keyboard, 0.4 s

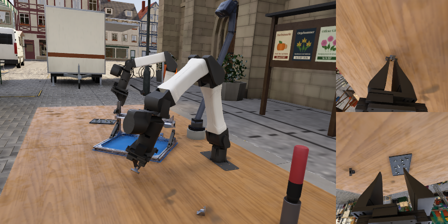R -267 292 1531, -34 94 -2, 6 0 -100, 56. L -85 365 798, -34 94 9, 92 35 -19, 12. Camera 408, 1 21 98, 100 -5 0

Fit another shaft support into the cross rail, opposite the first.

L> a5 r2 w42 i14 q1 l5 x5
